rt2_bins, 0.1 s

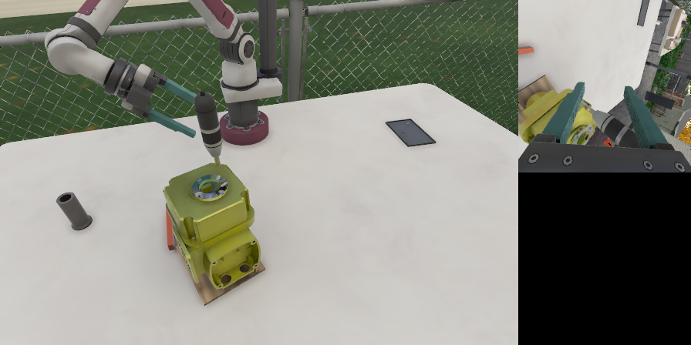R 323 -143 256, 10 78 -61, 1 62 79, 58. Camera 866 -125 561, -74 15 -65, 22 97 -4

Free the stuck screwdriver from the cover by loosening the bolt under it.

0 131 124 129 113 119 149 70
